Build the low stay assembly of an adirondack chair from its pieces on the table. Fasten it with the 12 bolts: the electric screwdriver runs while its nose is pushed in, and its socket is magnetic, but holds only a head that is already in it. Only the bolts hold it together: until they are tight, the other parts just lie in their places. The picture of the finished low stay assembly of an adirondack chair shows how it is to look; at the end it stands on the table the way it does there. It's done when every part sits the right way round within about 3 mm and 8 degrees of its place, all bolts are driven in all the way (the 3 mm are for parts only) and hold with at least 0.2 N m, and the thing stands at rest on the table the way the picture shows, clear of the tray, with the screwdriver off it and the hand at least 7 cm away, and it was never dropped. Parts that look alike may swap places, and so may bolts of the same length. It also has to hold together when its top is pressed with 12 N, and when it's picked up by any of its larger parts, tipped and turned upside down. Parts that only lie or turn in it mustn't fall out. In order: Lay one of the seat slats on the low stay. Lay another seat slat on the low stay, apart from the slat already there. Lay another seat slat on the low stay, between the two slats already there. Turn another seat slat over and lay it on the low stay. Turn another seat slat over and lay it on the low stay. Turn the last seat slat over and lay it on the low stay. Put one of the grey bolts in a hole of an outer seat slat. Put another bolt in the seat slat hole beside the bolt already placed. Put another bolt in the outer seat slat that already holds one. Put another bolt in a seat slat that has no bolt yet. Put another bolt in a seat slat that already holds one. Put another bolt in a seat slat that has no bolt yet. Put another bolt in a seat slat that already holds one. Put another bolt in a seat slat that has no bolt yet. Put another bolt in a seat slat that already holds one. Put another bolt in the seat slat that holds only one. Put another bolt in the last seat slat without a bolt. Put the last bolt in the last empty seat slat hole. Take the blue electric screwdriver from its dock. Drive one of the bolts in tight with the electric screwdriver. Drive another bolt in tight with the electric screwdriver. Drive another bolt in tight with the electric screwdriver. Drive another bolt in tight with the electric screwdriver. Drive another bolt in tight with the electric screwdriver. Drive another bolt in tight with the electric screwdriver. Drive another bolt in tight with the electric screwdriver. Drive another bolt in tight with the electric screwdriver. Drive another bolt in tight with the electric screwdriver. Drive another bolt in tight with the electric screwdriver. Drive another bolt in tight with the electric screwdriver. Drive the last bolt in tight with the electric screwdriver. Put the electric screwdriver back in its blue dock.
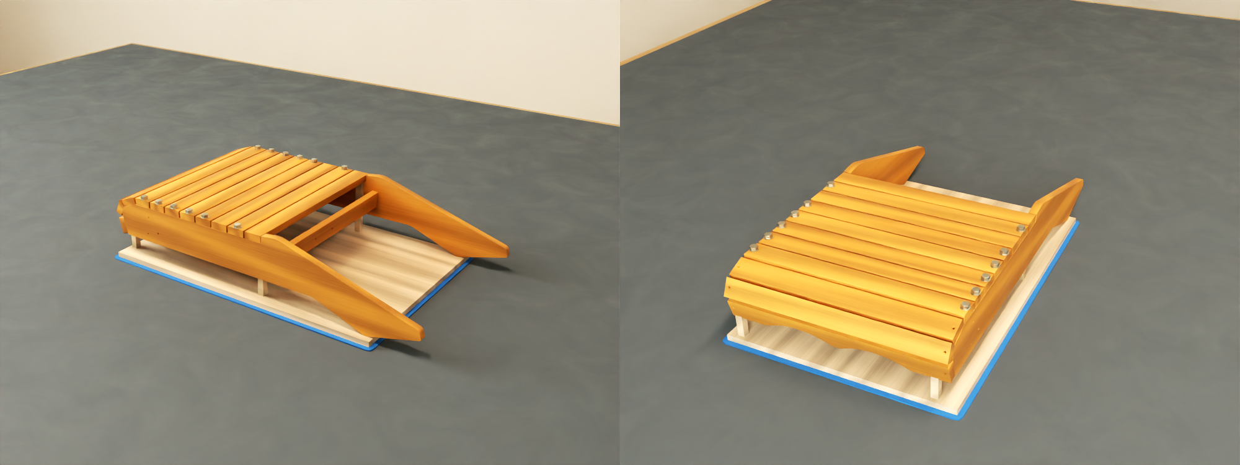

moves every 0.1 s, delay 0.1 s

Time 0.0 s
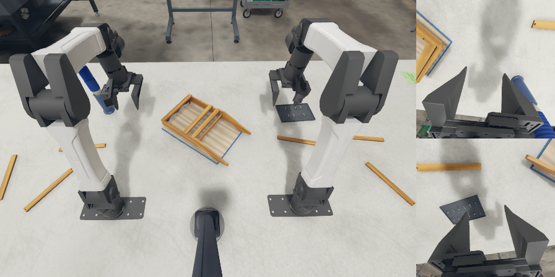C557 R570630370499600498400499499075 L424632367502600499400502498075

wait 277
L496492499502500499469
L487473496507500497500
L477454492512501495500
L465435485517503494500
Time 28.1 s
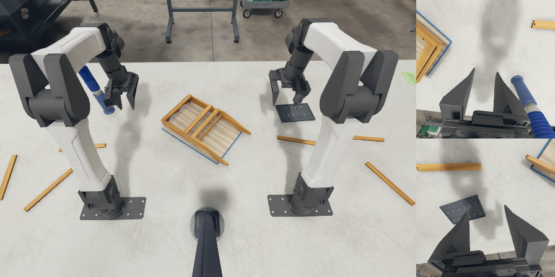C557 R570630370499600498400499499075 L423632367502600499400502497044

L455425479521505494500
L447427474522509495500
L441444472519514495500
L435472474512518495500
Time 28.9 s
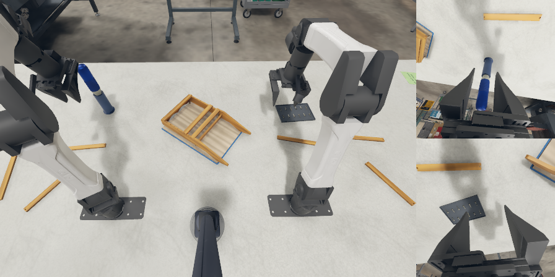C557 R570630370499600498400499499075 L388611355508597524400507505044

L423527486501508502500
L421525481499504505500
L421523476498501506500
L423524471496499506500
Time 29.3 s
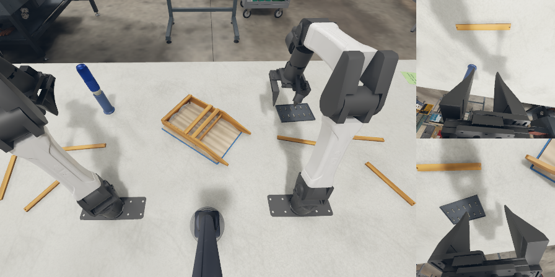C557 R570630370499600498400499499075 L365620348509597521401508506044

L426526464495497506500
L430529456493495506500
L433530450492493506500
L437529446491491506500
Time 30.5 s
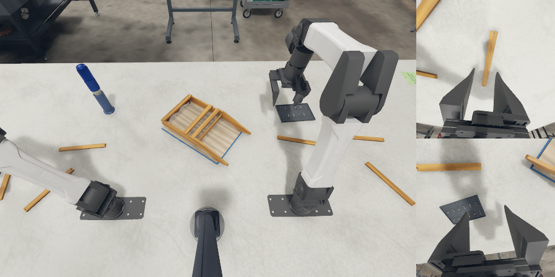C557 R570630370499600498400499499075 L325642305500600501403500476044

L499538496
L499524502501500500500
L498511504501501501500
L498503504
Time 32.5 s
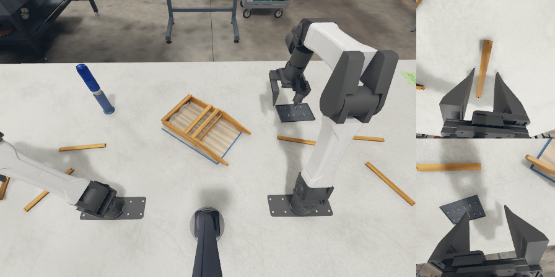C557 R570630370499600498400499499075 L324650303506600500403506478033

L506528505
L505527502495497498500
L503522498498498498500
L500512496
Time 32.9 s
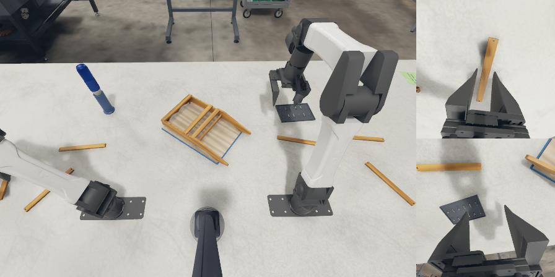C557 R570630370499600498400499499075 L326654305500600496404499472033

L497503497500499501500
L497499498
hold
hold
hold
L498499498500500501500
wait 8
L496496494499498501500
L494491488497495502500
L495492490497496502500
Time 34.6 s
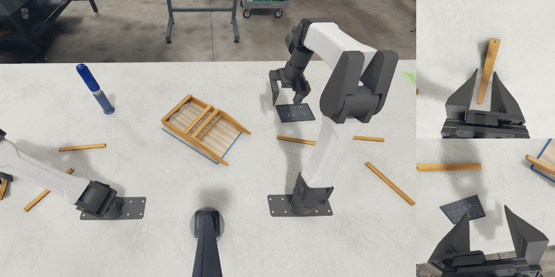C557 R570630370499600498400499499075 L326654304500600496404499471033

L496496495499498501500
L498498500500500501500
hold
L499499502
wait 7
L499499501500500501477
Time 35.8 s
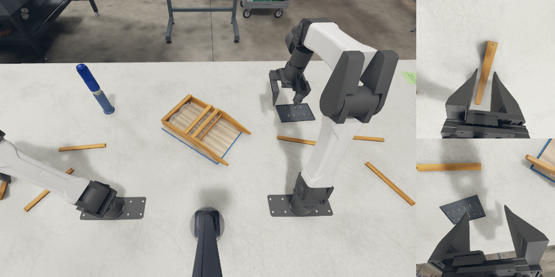C557 R570630370499600498400499499075 L325654304500600495405498470033

hold
hold
hold
hold
L499499500500500501493
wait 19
R503500499501497500469 L500492502
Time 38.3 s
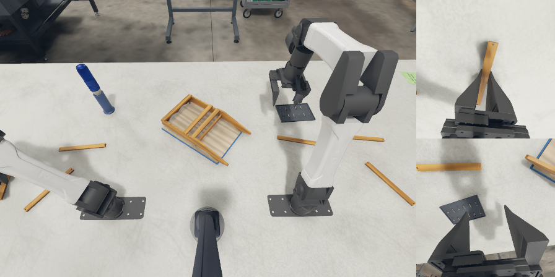C557 R570630370499600498400499499075 L325654304500600495405498470015

R513499494502486500500 L502469505
R525500488503473500500 L506448510501500502500
R539501480503458499500 L510435519504500503500
R550500475504446499500 L514430532507500505500
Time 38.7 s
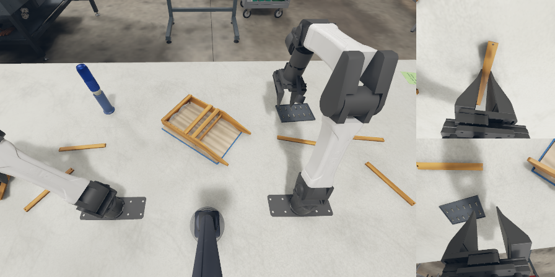C557 R572631369499600497400499493044 L326652304501600495404499470015

R552500474505440499500 L523432547510501506500
R549502475505437499500 L530438559512501506500
R545506476505437499500 L536444565514501506500
R541509478504438499500 L540447566515501505500
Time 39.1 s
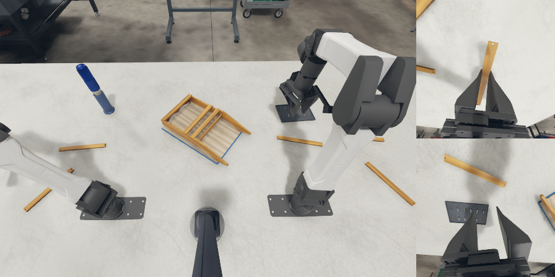C557 R585633358499600497415498447044 L329635316495600501404495473015

R536512480504439499500 L544445561515501505500
R531514482504440498500 L547442556516501504500
R525516484504442498500 L551441552516502504500
R520520487504448498500 L556442549516502503500
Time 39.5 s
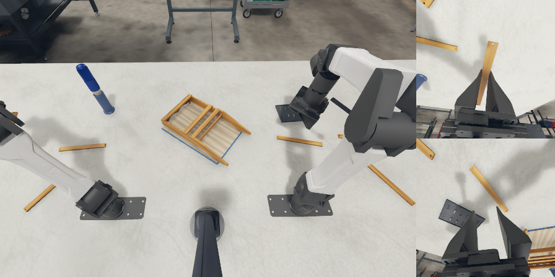C557 R593636351500600497445498416044 L338625331492599511403494477015

R515528495506462498500 L561444546516503502500
R510534503506477499500 L564447542516504500500
R506535506505489499500 L566449538516505499500
R503530507503497500500 L567451534515505498500
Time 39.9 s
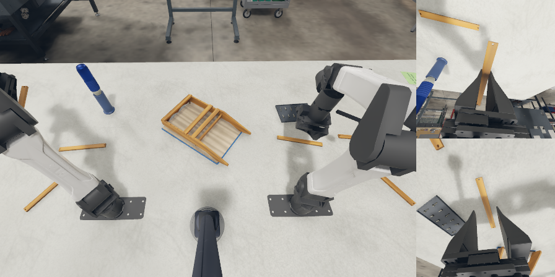C557 R597645345500600498481498402044 L355611347490596525402494483015

R502522506502501500500 L569453530515506498500
R501515504 L571455529514508498500
R500507501500503500500 L575459528513509497500
R500501500 L576464530512511497500
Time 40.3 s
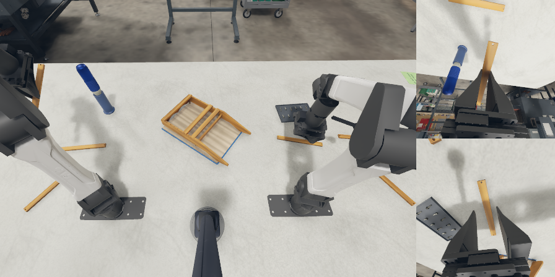C557 R597650346500600500483500402044 L373601356493593536400496492015

R499500499 L573470534511512499500
R499500499500502500500 L570479537509512500500
L569494539504513499500
R500500499 L568507539500513499500
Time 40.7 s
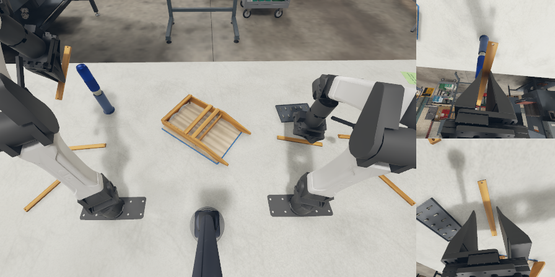C557 R597650346500600501482501402044 L391596365500590543400497505015

L568518537497513500500
L567529534493513500500
L567534528491512501500
L568533520490512502500
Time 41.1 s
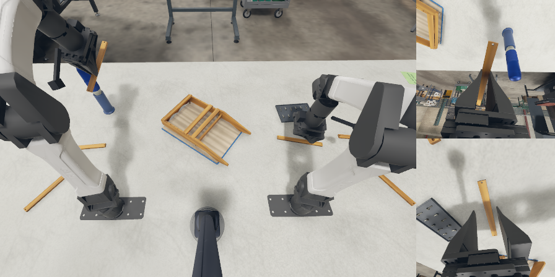C557 R597650346500600501481501402044 L415600374509592539403500524015

L568532514490511502500
L569532508490511503500
L568532502490511503500
L567531496490511504500
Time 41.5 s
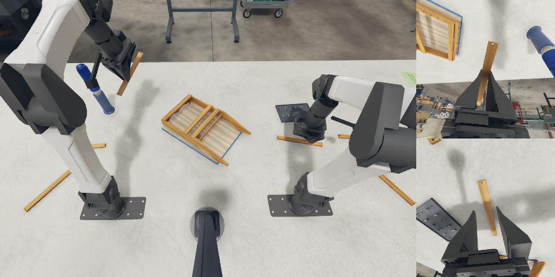C557 R597650346500600501481501402044 L432608377513595528407502537015

L568530491490511505500
L567531489491511505500
L565535487491510506500
L558540486491508506500
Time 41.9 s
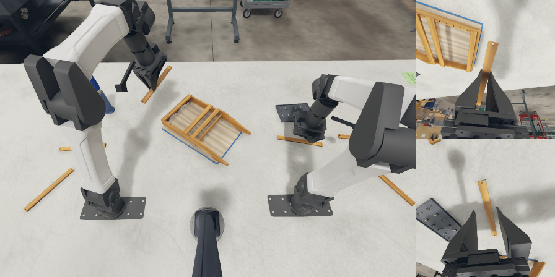C557 R597650346500600501481501402044 L452617375514598517413504549015

L543549488491506507500
L528553492491503507500
L514550497492502505500
L504543499
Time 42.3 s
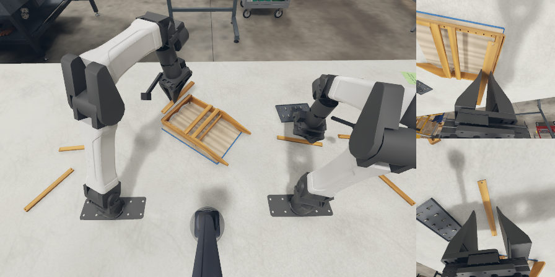C557 R597650346500600501481501402044 L469628370510599506419505558015

L499532503495499503500
L498520505498499502500
L498507506500499501500
L498501505501499500500
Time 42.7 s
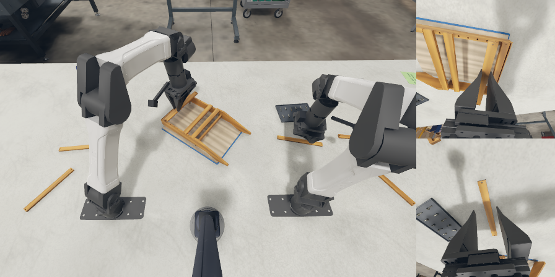C557 R597650346500600501481501402044 L469635369508600501419506559015

L498499505
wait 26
L499499504
L500499502501500500500
L501499501
hold
hold
hold
hold
L500500502
L497505506500497502500
L494510511500493504500
L492513511499492506500
L491514509498491506500
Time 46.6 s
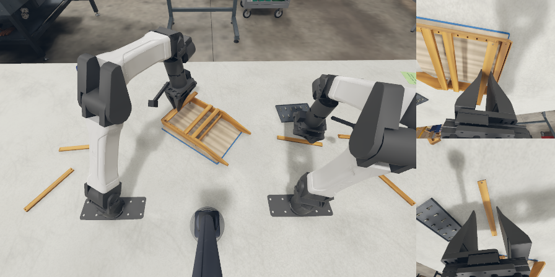C557 R597650346500600501481501402044 L469635370508600501419506558015

L491514508
L493511507
L497505505500497502500
L500500502500499501500
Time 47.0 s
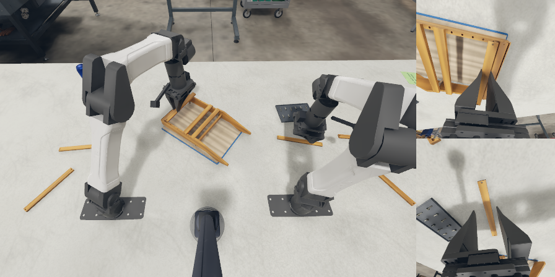C557 R597650346500600501481501402044 L468639371504600500416504554015

L501498500500500500500
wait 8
L502500499498500500500
L504502497495500500500
L502503498494499500500
L500503500
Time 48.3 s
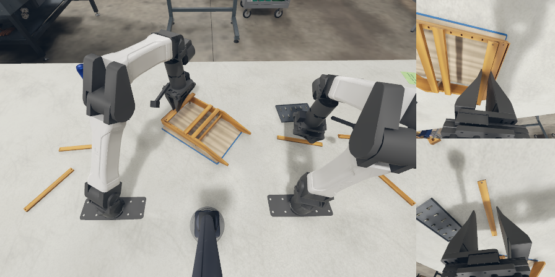C557 R597650346500600501481501402044 L468638371504600499416504554015

L499505499495499501500
L499505498496500502500
L500502500498500501500
L501500502500500500500
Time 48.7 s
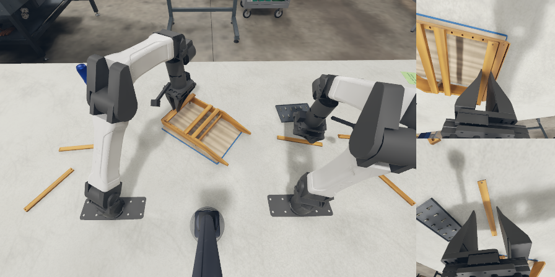C557 R597650346500600501481501402044 L468639371503600496416505554015

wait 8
L501502502
L501507501498500501500
L500512500497500502500
L500513500
L500512500
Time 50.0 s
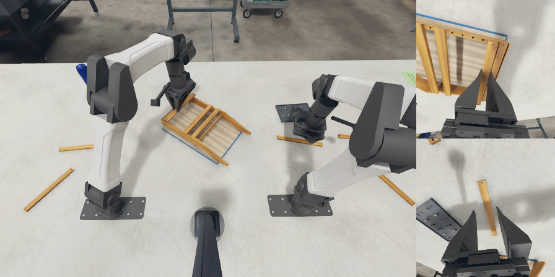C557 R597650346500600501481501402044 L468639371503600496416504554015

L501506501499500501500
L501500501500500500500
hold
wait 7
L501499501501500500515
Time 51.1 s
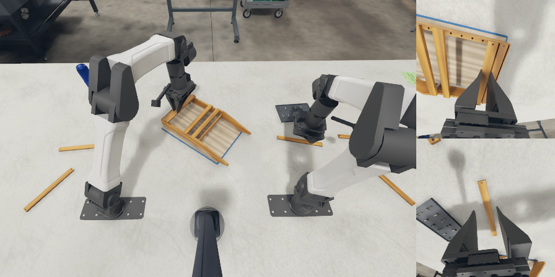C557 R597650346500600501481501402044 L468640371502600495416505554015

L501499501501500500504
hold
hold
L500499501
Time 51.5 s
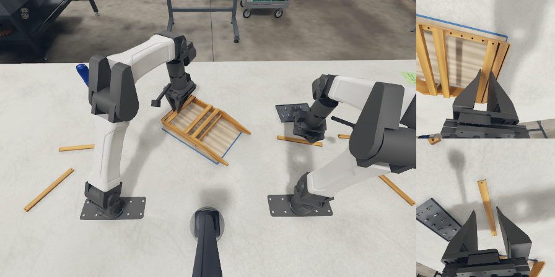C557 R597650346500600501481501402044 L468640371502600496416504554019

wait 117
R498505499499501500489
R496515498496500499500
R493523497494500499500
R491527498494499500500
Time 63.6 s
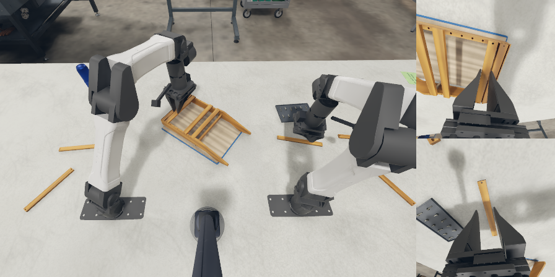C557 R597651347500600500482500402033 L468640371502600496416504554019

R492526497
R497518498
R501510501
R502503502501501500500
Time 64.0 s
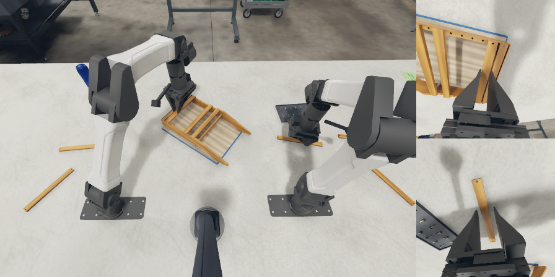C557 R595656346500600496483496402033 L468640371502600496416504554019

R502500502
hold
R500500500500500500500
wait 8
R501500500500500500477
hold
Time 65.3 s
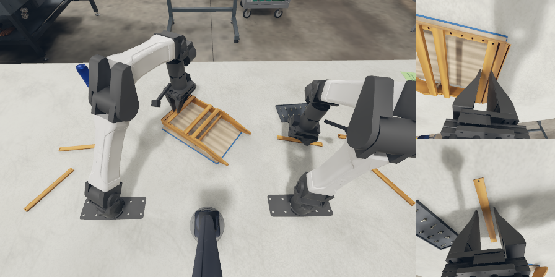C557 R595656347500600497483497402020 L468640371502600496416504554019

hold
hold
hold
R500500501500500500494
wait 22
R501499500 L500498501
R499485501 L497483501503500498500
R497466501499502500500 L493462501506500495525
R490452504498508500500 L480453499507502494500
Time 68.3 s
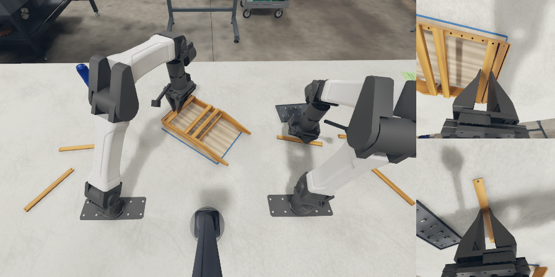C557 R595655346499600495483495402015 L467640371502600495416505554019

R482443509499519499500 L465450497506503494500
R466446516501535498500 L446455501506504493500
R448457519501552498500 L431470503505505494500
R433468519501562499500 L422486497501506495500
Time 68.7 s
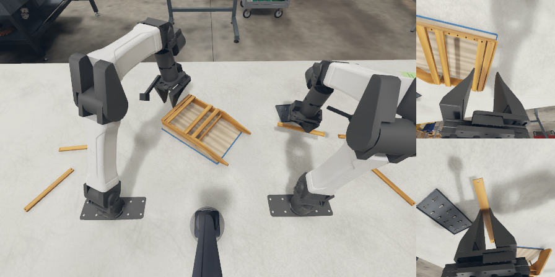C557 R591642352500600499471499404015 L460629372507600502416505554044

R423480519499566501500 L420496490499506497500
R419487514498565501500 L424497484500506496500
R420488510498562501500 L426493481503505496500
R420488507498558501500 L428490478505504496500
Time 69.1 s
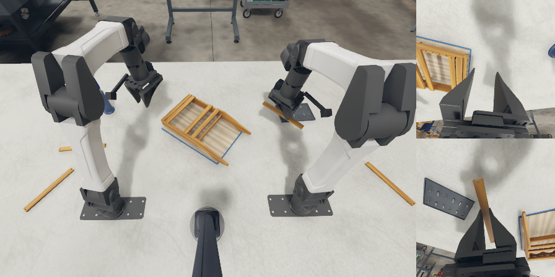C557 R568634360499600502426501433015 L433629368508600498415508553044

R420488505498555502500 L430490476506503497500
R420489503498553502500 L431494473505503498500
R419490501498551501500 L433499470504503499500
R419490499498550501500 L434503466503503501500
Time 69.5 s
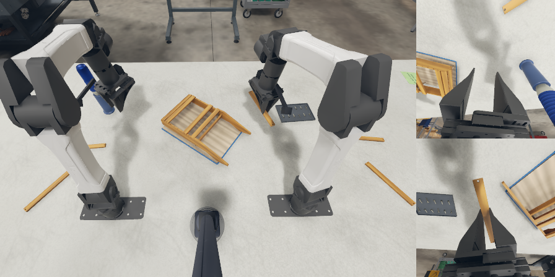C557 R546631363497600504405499469015 L412627360509600501414508550044

R417490497498549501500 L436504463503502502500
R417489494497548502500 L438504458
R418489491496548503500 L440504455504503503500
R420491490496548503500 L442505450504503503500
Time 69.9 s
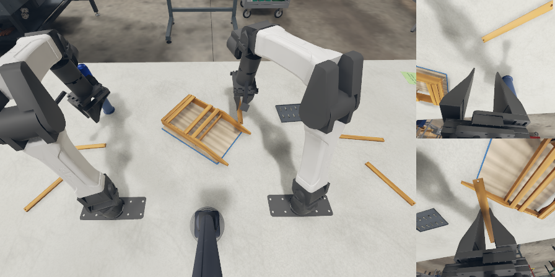C557 R523627363495600506400495505015 L394629348509600501412507547044

R422495488496548502500 L444507446503504504500
R423497486496548502500 L447509442
R424499485496549502500 L449510440502507505500
R434514485496542502500 L452511437501508506500
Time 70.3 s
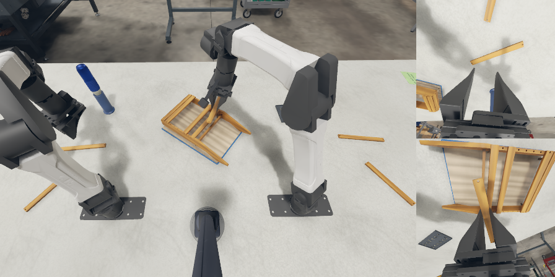C557 R501624359492600506409491540015 L379632331508600502410506544044

R447534488496532501500 L455510436501510506500
R468538494498520501500 L459510434500512507500
R487533503501509501500 L462511433499513507500
R498528506501502499500 L467514432498515507500
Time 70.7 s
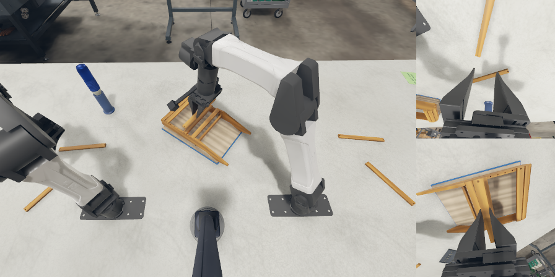C557 R489629355492600505420490559015 L370635315505600502411504545044

R501523507501499499500 L471518432497517506500
R501515507501498499500 L476528444497515506500
R502510506 L481539461498512505500
R503507504 L487540481499507505500
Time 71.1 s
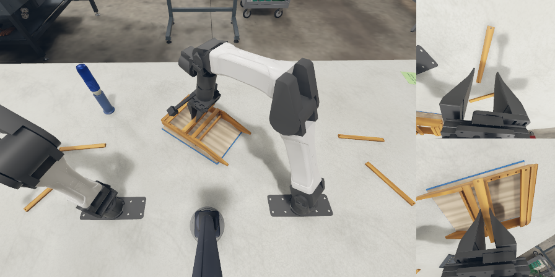C557 R489633355492600506420490559015 L363642294503600499414503551044

L492533497501503504500
L494523504501500503500
L496515505
L498508504
